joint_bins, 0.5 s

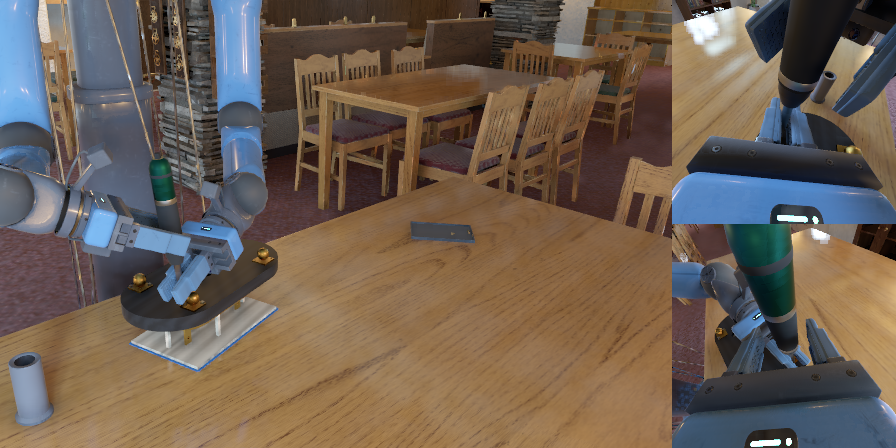R joints 14 10 92 68 -100 97, 515 -116 217, 14 91 -40, 99 -14 3, 60. L joints -26 4 84 54 -37 115, 527 -126 137, 48 -79 -38, -86 -50 -5, 14. Torso joints 724. Base. Camera 1291 -403 573, -74 55 -38, 58 81 3

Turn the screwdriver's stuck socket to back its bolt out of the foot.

128 128 128 128 128 128 161 129 129 126 131 126 125 78 128 128 128 128
